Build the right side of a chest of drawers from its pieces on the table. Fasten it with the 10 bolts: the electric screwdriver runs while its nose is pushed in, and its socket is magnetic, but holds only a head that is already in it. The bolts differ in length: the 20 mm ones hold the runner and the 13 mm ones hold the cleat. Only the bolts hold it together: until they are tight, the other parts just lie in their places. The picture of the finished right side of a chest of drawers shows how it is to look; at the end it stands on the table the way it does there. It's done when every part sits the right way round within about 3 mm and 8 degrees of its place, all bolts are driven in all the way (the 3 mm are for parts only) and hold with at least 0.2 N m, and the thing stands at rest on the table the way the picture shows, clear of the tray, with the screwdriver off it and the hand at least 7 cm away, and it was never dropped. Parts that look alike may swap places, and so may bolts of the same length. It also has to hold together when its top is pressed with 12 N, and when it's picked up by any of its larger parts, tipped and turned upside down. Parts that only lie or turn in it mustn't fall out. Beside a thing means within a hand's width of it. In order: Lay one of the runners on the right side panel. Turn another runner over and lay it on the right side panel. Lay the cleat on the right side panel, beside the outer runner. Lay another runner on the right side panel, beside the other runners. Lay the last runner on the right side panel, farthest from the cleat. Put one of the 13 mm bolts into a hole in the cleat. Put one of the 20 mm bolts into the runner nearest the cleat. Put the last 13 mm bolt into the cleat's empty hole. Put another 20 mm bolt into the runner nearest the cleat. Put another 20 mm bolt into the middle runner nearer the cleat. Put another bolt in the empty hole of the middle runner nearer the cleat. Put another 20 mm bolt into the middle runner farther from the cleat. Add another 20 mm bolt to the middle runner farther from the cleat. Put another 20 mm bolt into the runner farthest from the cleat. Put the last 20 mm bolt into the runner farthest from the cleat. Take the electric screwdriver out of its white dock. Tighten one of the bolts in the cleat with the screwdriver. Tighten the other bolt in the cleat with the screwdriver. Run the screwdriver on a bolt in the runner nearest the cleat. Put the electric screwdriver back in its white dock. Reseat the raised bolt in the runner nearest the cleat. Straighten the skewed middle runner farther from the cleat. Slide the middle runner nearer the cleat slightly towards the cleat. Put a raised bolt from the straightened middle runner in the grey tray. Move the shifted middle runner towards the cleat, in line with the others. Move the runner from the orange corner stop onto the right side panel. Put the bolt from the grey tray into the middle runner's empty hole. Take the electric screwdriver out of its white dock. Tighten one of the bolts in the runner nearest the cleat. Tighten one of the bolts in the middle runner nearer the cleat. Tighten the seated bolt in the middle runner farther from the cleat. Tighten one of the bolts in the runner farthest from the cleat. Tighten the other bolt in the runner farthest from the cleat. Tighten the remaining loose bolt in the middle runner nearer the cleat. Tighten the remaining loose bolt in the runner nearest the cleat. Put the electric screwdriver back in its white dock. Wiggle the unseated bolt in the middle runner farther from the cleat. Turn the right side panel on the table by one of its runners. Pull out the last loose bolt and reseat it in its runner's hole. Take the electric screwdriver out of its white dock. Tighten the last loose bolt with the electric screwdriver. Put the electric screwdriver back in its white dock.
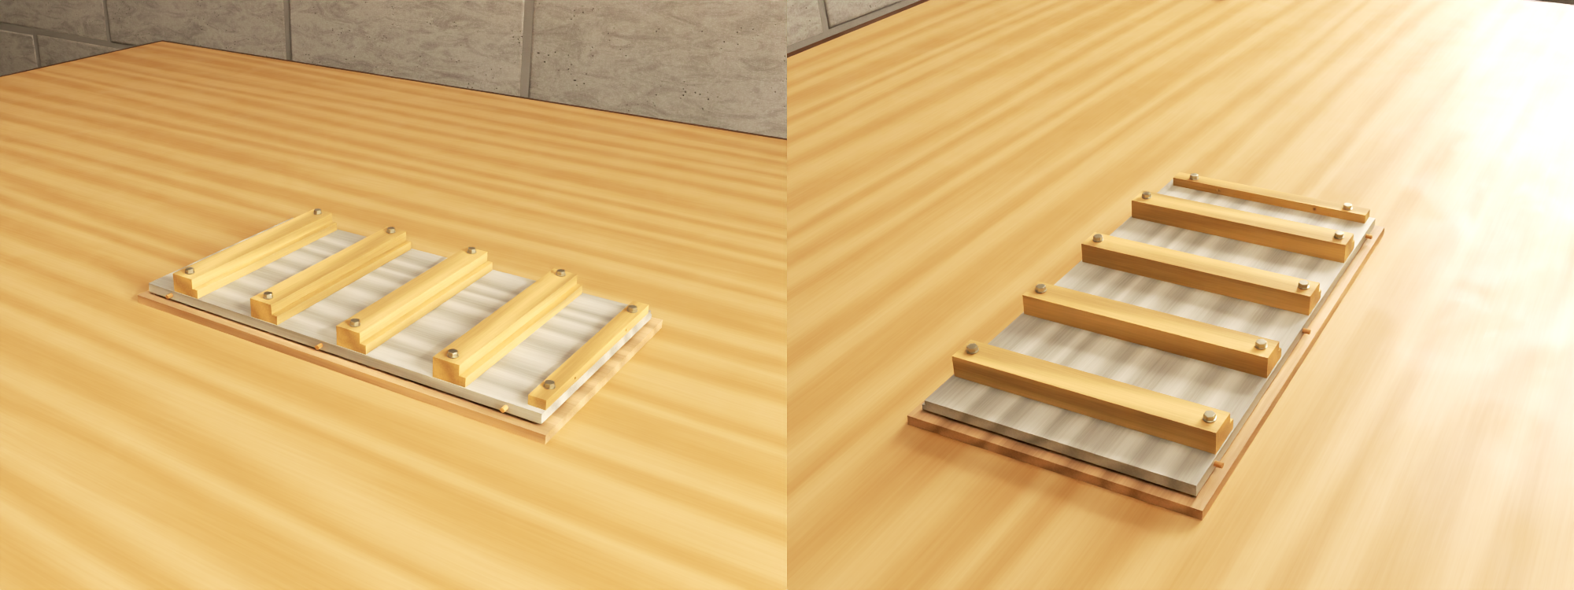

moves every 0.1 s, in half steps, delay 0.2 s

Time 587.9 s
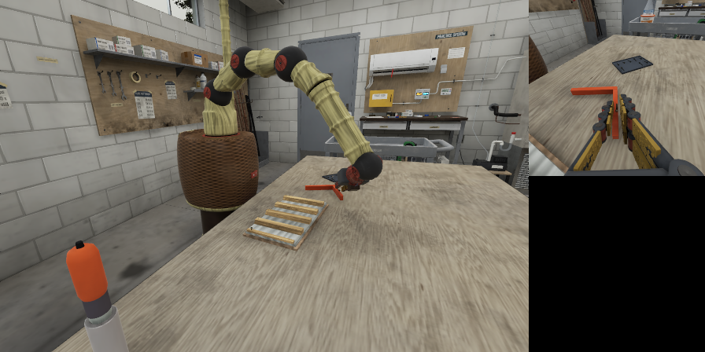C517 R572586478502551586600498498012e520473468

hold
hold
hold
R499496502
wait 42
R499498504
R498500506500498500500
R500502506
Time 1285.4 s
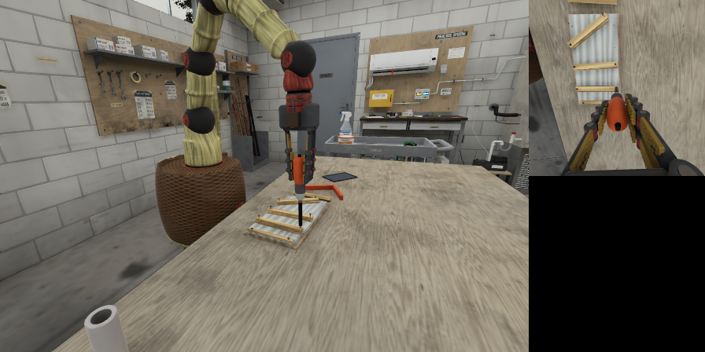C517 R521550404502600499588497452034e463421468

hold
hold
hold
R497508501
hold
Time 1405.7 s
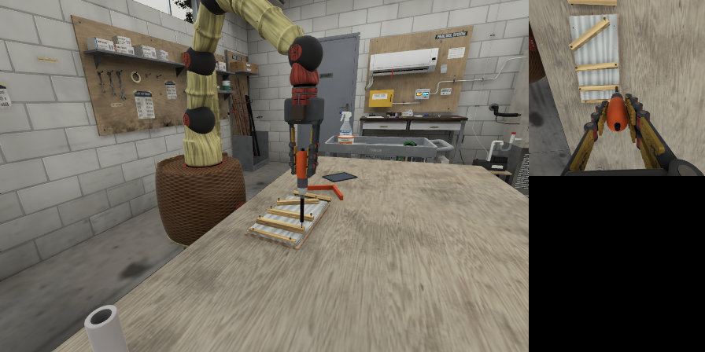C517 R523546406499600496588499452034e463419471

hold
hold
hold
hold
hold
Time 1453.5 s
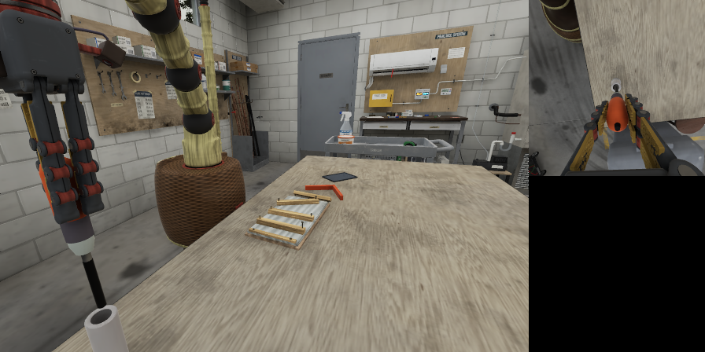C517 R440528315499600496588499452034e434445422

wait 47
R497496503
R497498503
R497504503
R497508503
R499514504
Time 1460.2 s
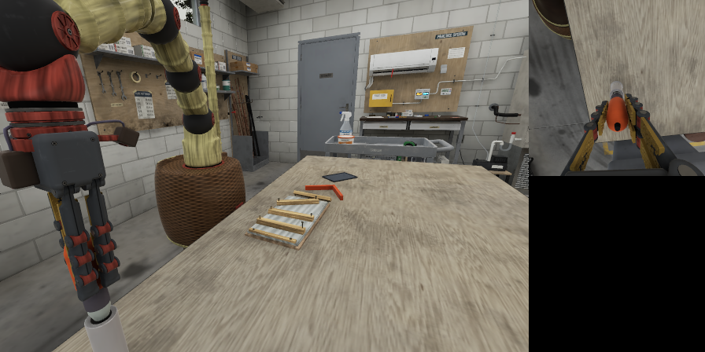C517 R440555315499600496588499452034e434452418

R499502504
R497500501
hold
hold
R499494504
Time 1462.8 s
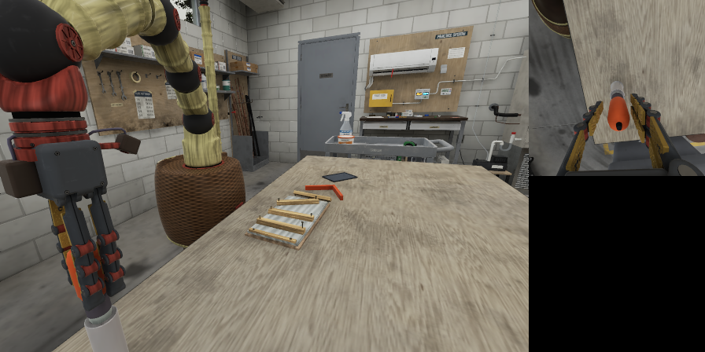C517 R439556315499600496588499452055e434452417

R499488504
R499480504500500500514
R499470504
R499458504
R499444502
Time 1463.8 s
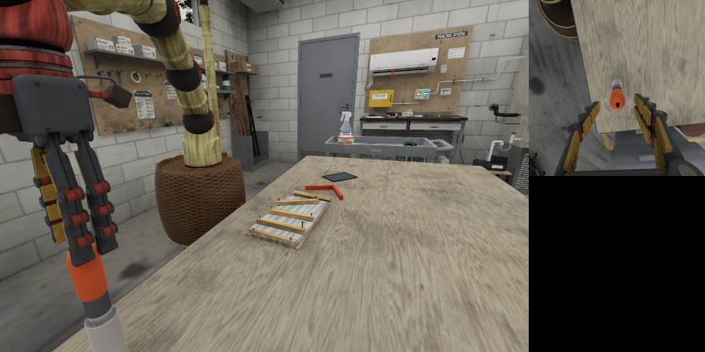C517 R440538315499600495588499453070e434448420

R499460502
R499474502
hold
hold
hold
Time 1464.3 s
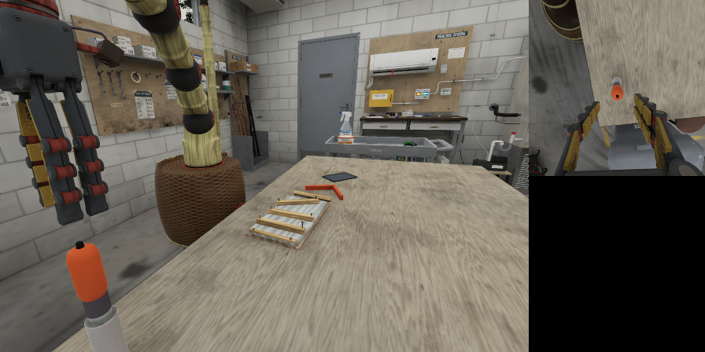C517 R440527315499600496588499452070e434445422

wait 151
R500496504498500499487
R506500511500498500500
R513504522501496498474
R524510533501492498500
R534512545500488500461
R544516553502484501500
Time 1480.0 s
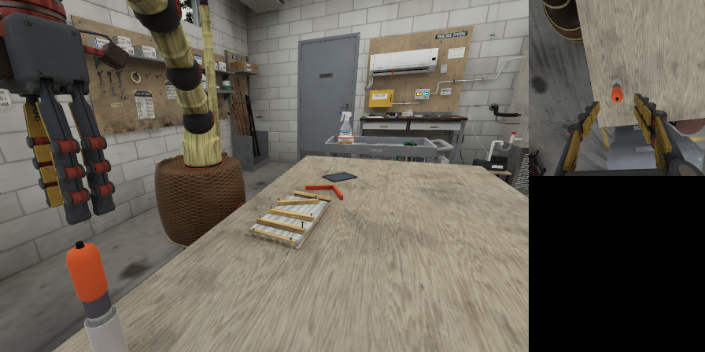C517 R441529317499600496589499454070e435444423

R549520557503482499468
R550522560503482499500
R549522562503478499500
R556518566501470498500
R561516570500458500500
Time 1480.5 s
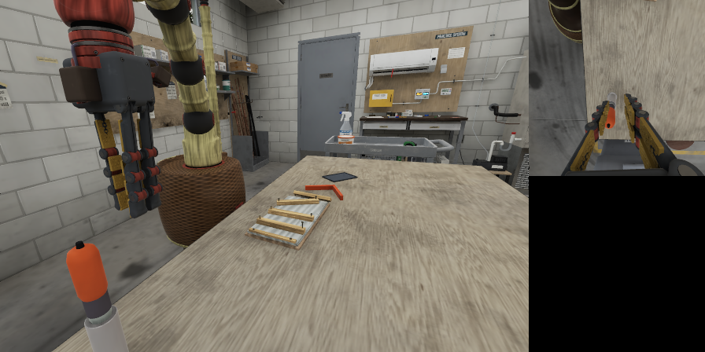C517 R453534330500600497594499467027e439437432

R565510576498444499500
R566508581498434499500e523468541
R566502581498428499500
R568500580498426499500
R570504580499424497500
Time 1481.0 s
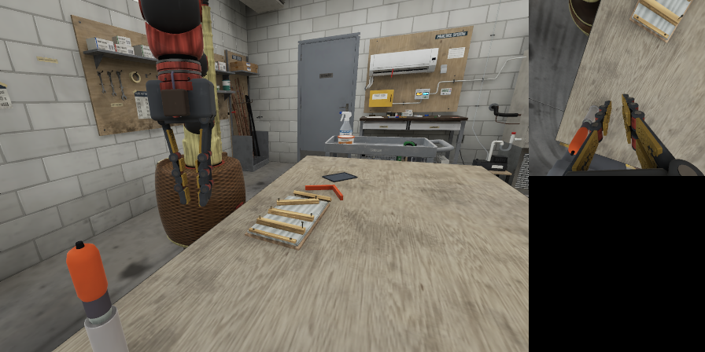C517 R469539349501600496600499510022e445428444

R570506580499422497500
R568504580499422497500
R568506580500426496500
R569512578498432493500
R568524575497440492500
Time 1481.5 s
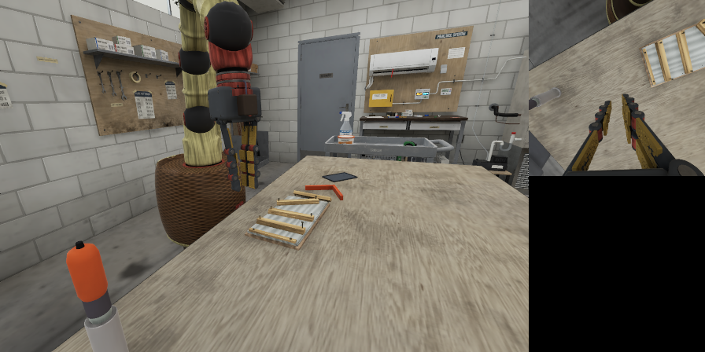C517 R488541370505600496569500572022e450421457

R562538573497454490500
R557550569499466487500
R552560565498474484500
R552564560496480481500
R553568559498484482500e526514488
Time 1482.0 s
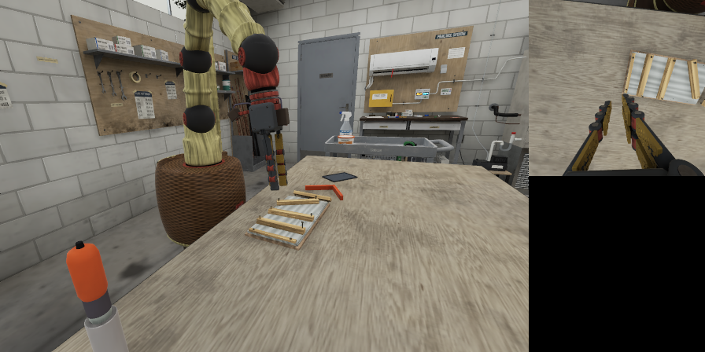C517 R505550389513599497526500597022e454420465

R550568555498486484500
R541564544499488487500
R527556532500492489500
R513544518501496492500
R503532510500498496500
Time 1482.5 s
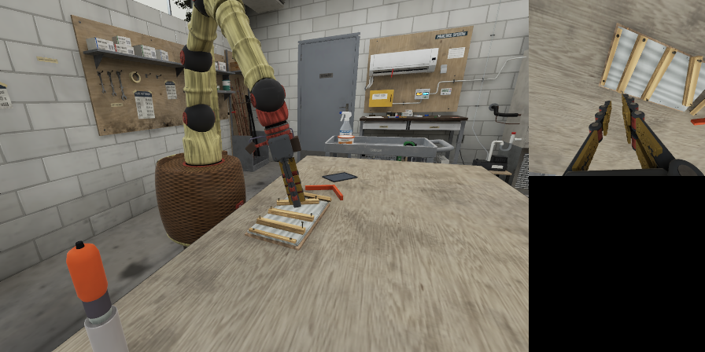C517 R519569403527596497510500600022e460424463

R500520504
R501510503
hold
hold
hold
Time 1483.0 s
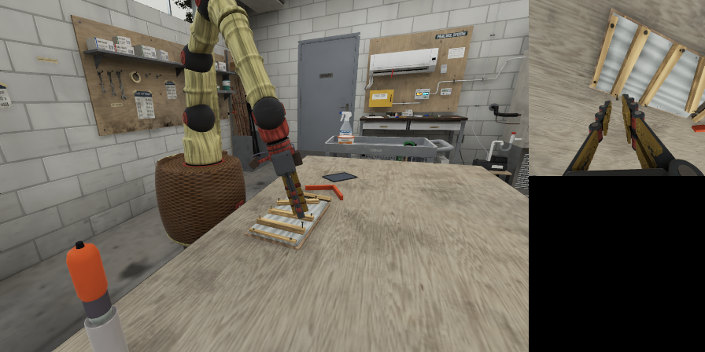C517 R521577406530595498507500600022e463429460

hold
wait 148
R497500501501500498496
R497504503
R497510503501500498492
R499516504
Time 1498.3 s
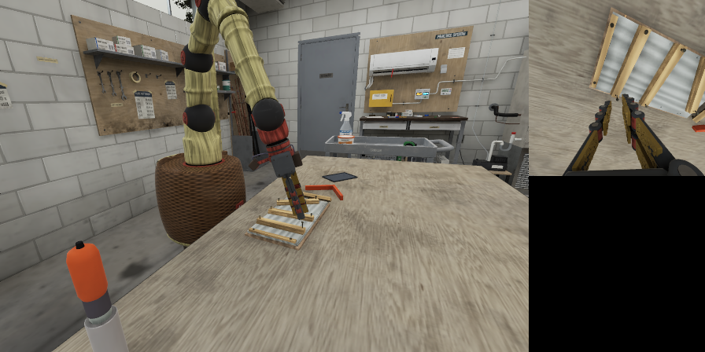C517 R521578405530595498508499600022e463429460

R499520504499500497500
R499518504
R499512504
R499508502
R499508504
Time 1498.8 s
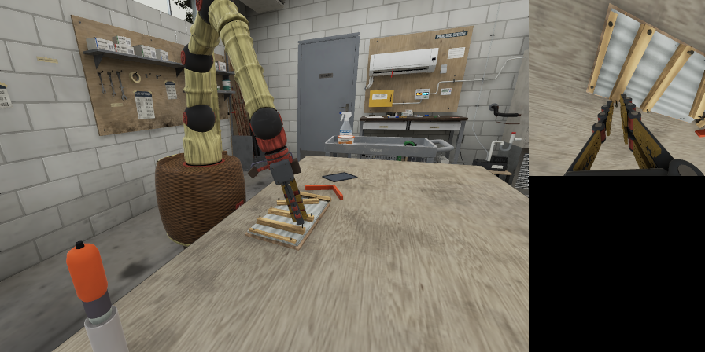C517 R520583406532595498508499600014e464432458

hold
R499500502
hold
hold
hold
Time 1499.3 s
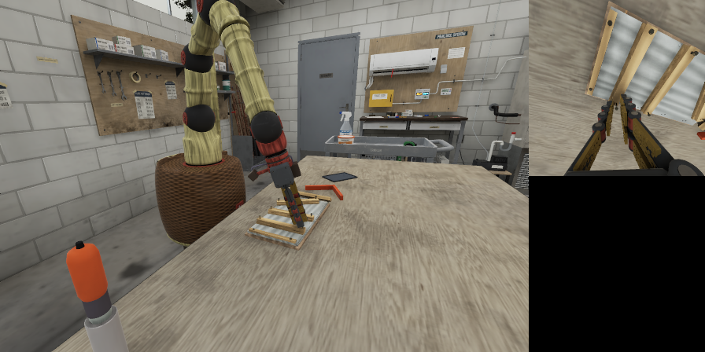C517 R520585406532595498508499600014e464433457

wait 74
R497498501
R499500502
hold
hold
R499496502500500500493
hold
hold
hold
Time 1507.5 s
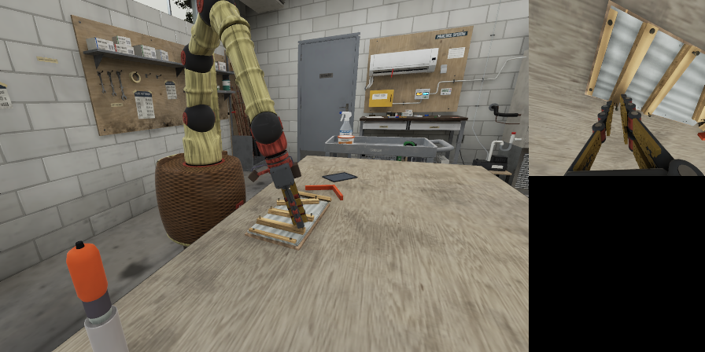C517 R521585406532595498507499600014e464434457

hold
hold
hold
R499496502498500499497
hold
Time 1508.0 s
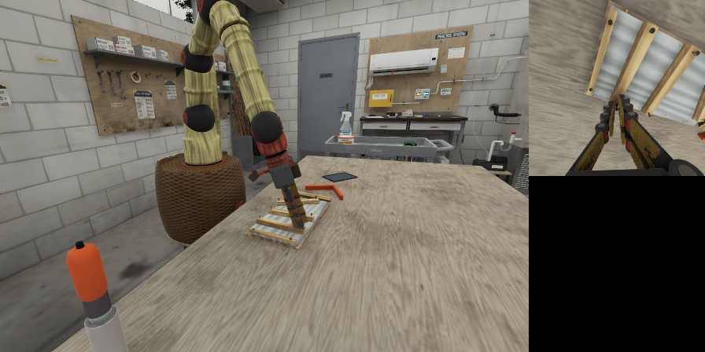C517 R521585406532595498508499600006e465434457

R499496502500500500500
hold
hold
hold
hold
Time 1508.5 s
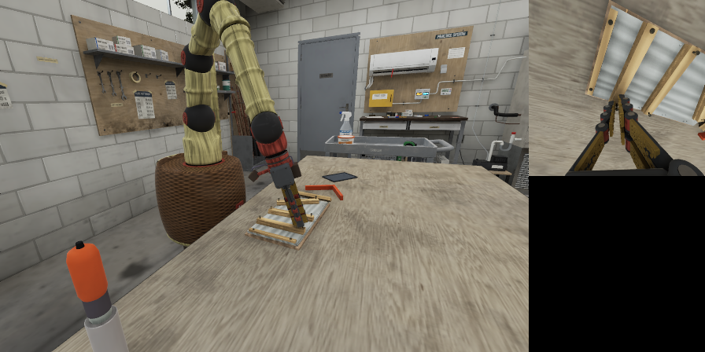C517 R521585406532595498508499600006e465433457

hold
hold
hold
hold
hold
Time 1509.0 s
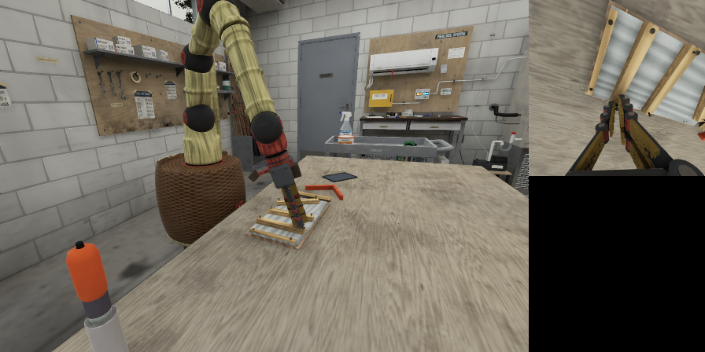C517 R521585406532595498508499600006e465433457

hold
hold
hold
hold
hold
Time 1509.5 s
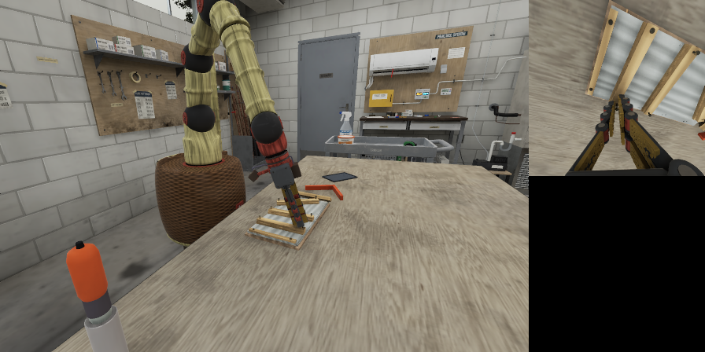C517 R521585406532595498508499600006e465433457

hold
hold
hold
hold
hold
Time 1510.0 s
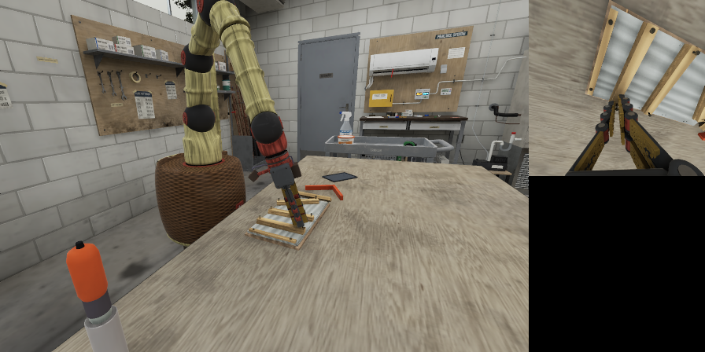C517 R521585406532595498508499600006e465433457

hold
hold
hold
hold
hold
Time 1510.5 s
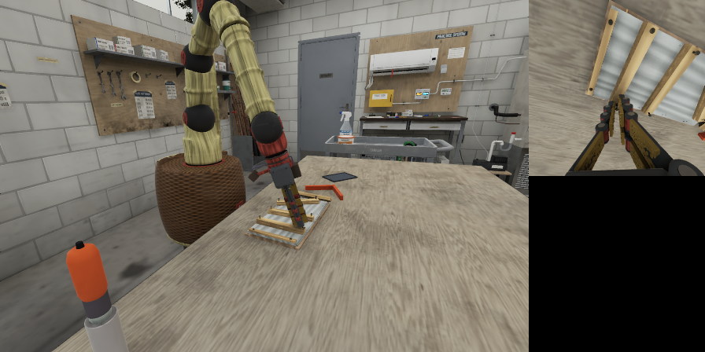C517 R521585406532595498508499600006e465433457

hold
hold
hold
hold
hold
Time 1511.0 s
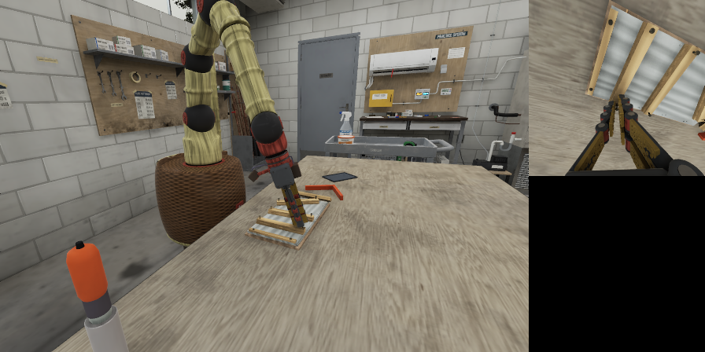C517 R521585406532595498508499600006e465433457

hold
hold
hold
hold
hold
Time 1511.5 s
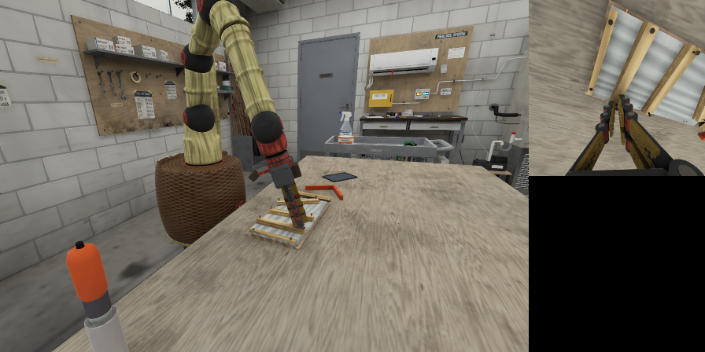C517 R521585406532595498508499600006e465433457

hold
hold
hold
hold
hold
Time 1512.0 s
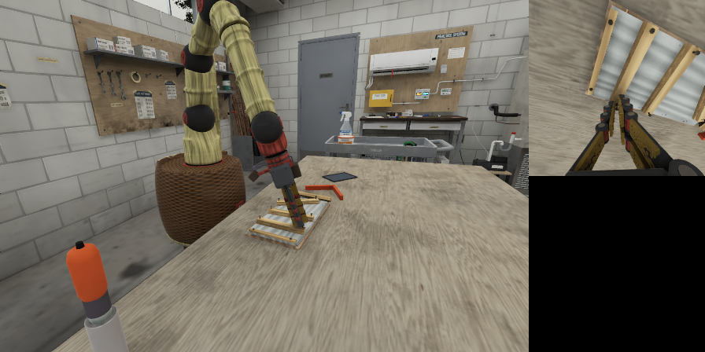C517 R521585406532595498508499600006e465433457

hold
R497498501499500497500
R497498501500500496500
R495498502499500491500
R495498502498500489500
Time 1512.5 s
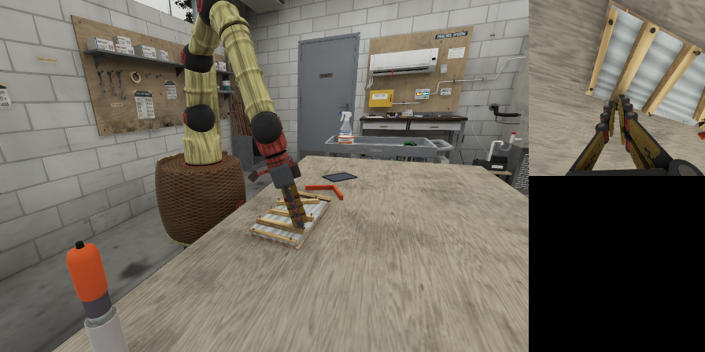C517 R521585406533595498508500600006e464434457

R494498504499500487500
R497496503499500487505
R497496503499500487500
R497496503498500489500
R496496505501500487500
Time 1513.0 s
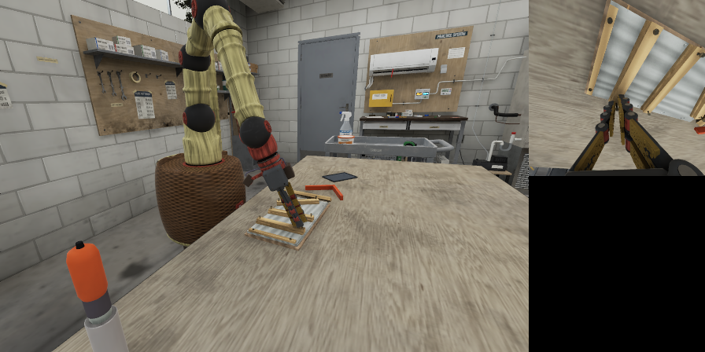C517 R520585406542591497508500600007e460436458

R495496502499500487500
R495496502499500487500
R495496502498500489500
R497496503498500489500
R497496503498500489500
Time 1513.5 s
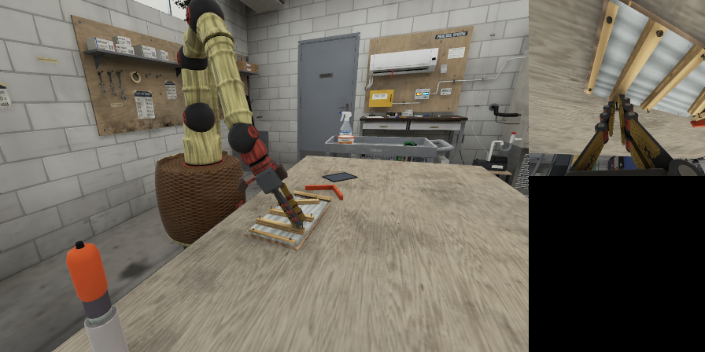C517 R519585406553585496508500600007e455439460

R497494503499500491500
R497492501498500493500
R499492502
R499492504
hold
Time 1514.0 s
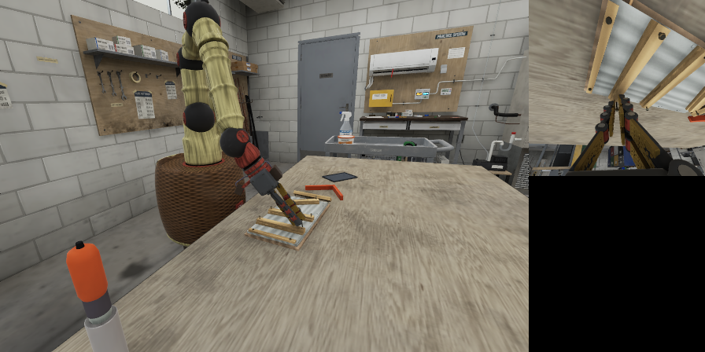C517 R518585406559580495507500600006e451442462

hold
hold
hold
hold
hold
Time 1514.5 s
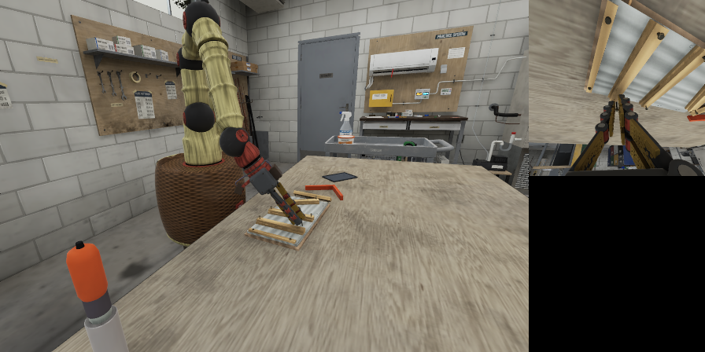C517 R518584406559580495507500600006e451442463

hold
hold
hold
hold
hold
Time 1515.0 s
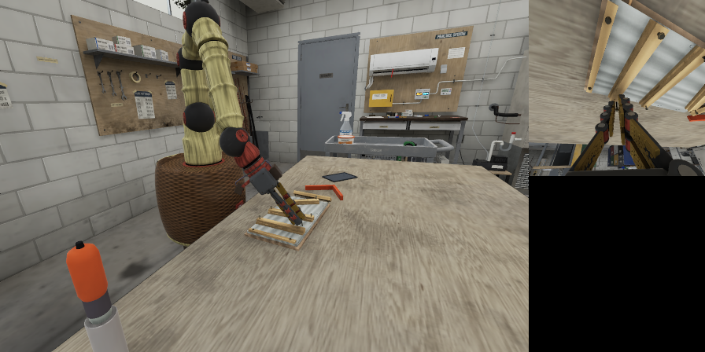C517 R518584406559580495507500600006e451442463

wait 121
R499494502
R499492502
R499486502
R499480502501500503500
R499476504502504507500
R500478504502510516500
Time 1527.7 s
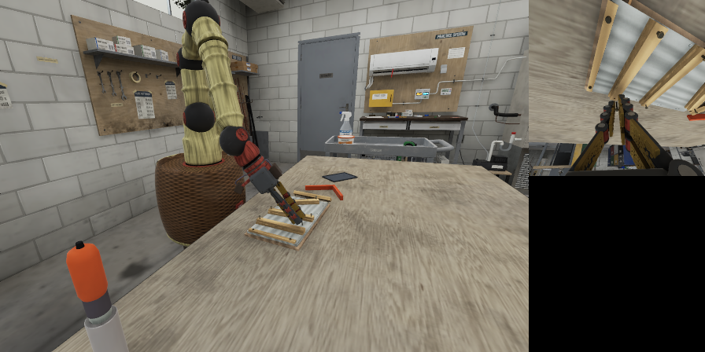C517 R518583406559580495508500600006e451441463

R502482505503514525500
R503486503506518530500
R504492501506520530500
R504494501506520528500
R503496503507526526500e555470474
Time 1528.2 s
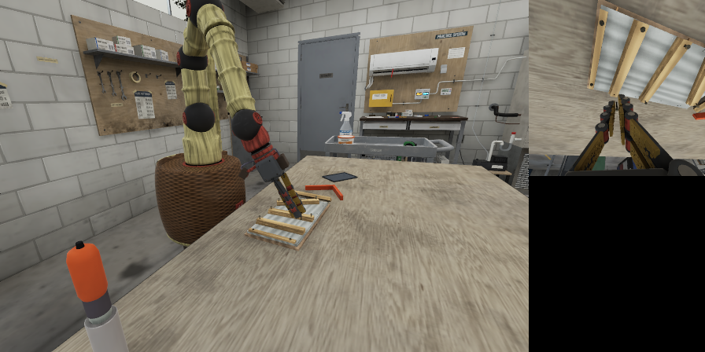C517 R519578406545589493517499598006e456432464

R503496503509530523500
R504494501507534520500
R500500504508544518500
R502494501506558513500
R503494503505570508500
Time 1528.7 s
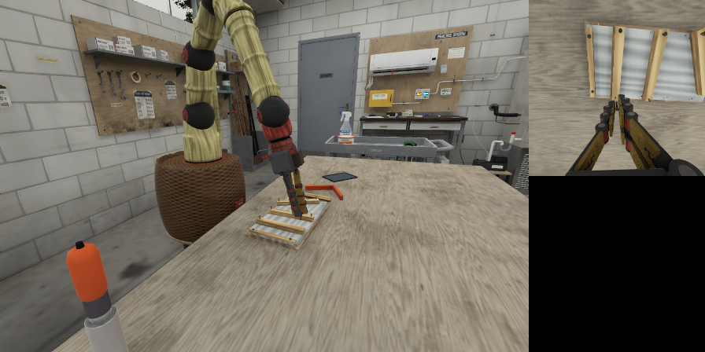C517 R520578407522597492541498591006e467425460

R504496501503578503500
R504496501502584501500
R506496502502590501500
R506498502502594501500
R506498502503596499500
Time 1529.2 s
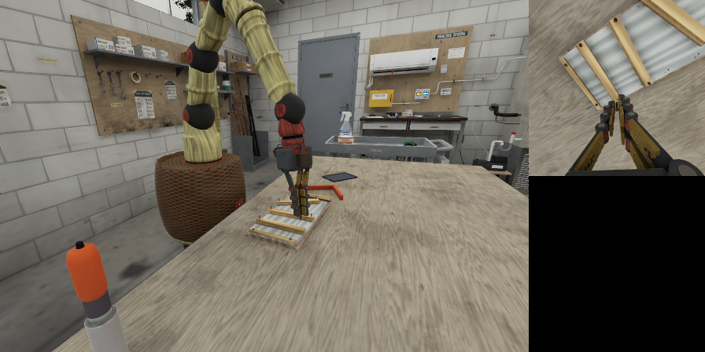C517 R521577407507599487591499541006e473425461

R504498501501594498500
R505498504493588502500
R505498504485580505500
R507498503474568512500
R507500503469556518500
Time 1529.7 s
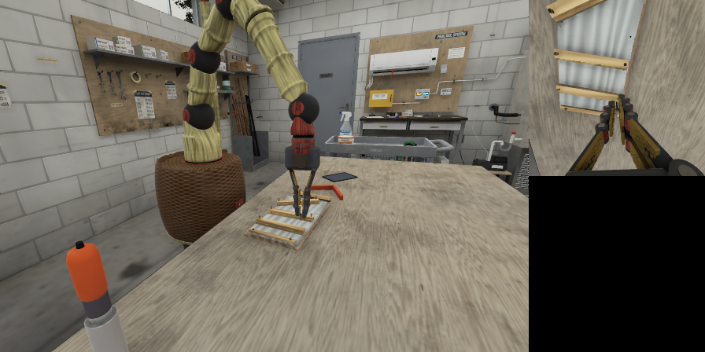C517 R523578407494599484591499459006e479428462

R506506500469540520500
R504510500473528520500
R499516502484516515500
R499518504491508507500
R497516503497504503500
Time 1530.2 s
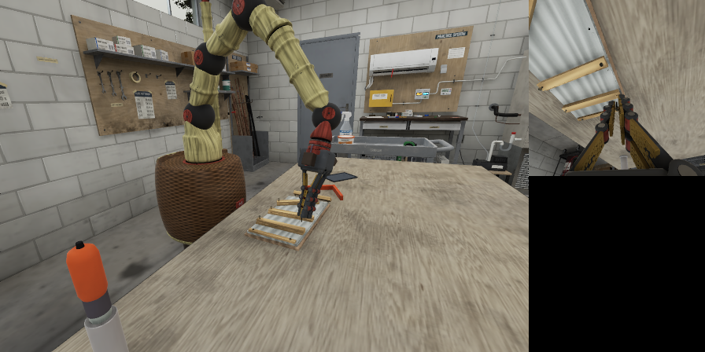C517 R525579407472591469569497428006e489435465

R497508501
R498504499
hold
R497498501
hold
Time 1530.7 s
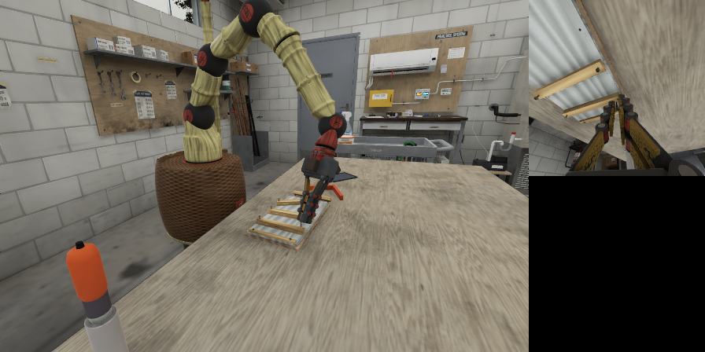C517 R525583407467588467566497425006e493439465

hold
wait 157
R500498500501502498500
R501500498503502497500
R501500498
R500500500
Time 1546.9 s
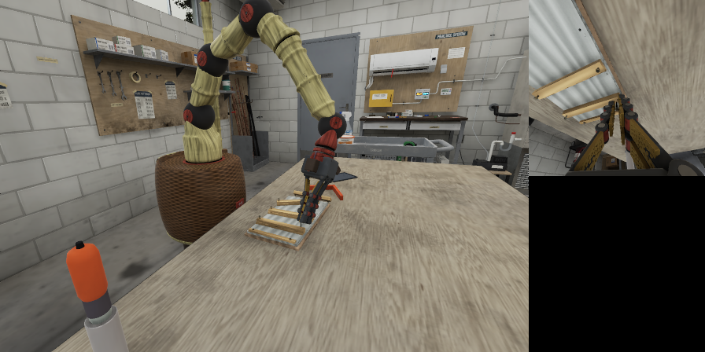C517 R525584407467588467566497425006e493439465

hold
hold
hold
hold
hold
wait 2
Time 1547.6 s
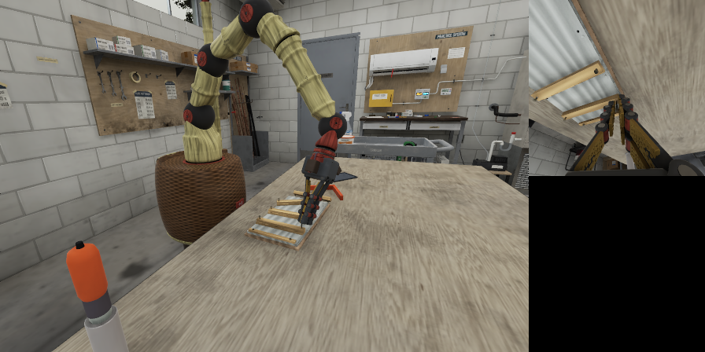C517 R525584407467589468566497425006e493439464

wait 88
R500500500
hold
R499500502
R497498501
hold
hold
R499496502
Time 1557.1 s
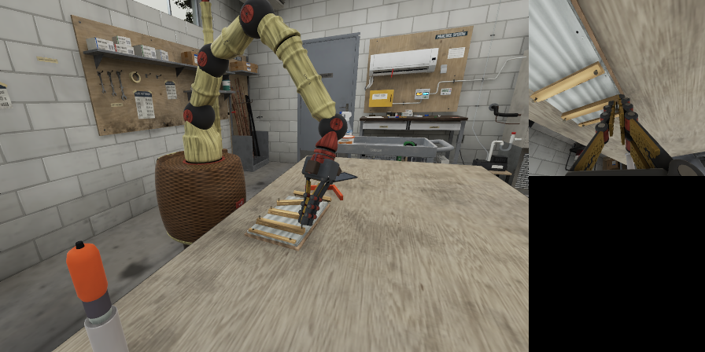C517 R525585407467589468566497425006e494440464

hold
hold
hold
R498498499
R500498500
